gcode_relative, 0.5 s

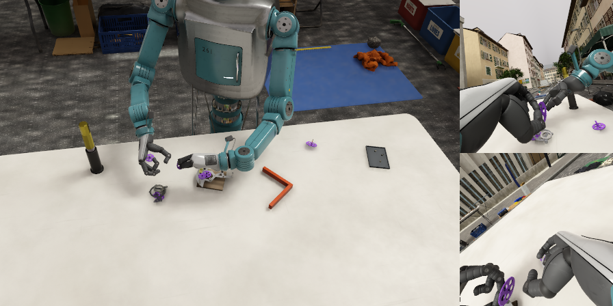R 638 -17 848, 16 90 -41, 89 -31 -34, 16, tips 17 25 106, 17 68 107, 7 44 70. L 612 35 860, 4 -80 -59, -67 42 -61, 0, tips 18 -38 106, 20 -52 108, 6 -44 67. Base. Camera 1429 444 1876, -66 -19 -72, -32 95 4

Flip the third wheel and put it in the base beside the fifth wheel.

T1 G91 G1 X-1.1 Y8.2 Z-3.2 A-14.1 B-14.0 C4.6 S13.8
T1 M100 (thumb) 0.0 0.9 0.0
T1 M100 (index) 0.1 -1.1 0.0
T2 G91 G1 X-10.1 Y11.9 Z-2.5 A5.7 B-10.4 C-11.1 S0.0
